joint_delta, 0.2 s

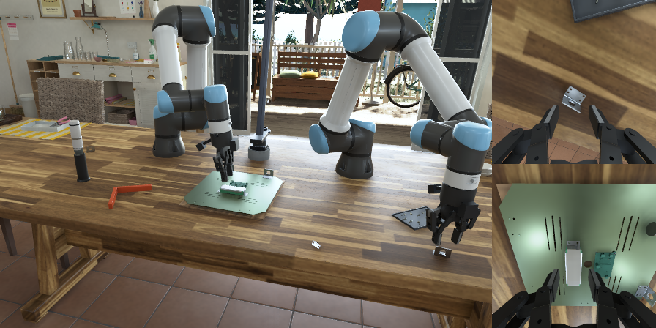R joints 31 13 117 135 83 124, 416 -18 850, 1 13 -99, -100 5 0, 44. L joints -36 23 107 130 90 -12, 598 645 822, 0 0 -100, -41 91 0, 49. Camera 1522 347 1338, -90 -24 -37, -26 96 1

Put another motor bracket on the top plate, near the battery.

R483465508473507427540 L500500500500500565462
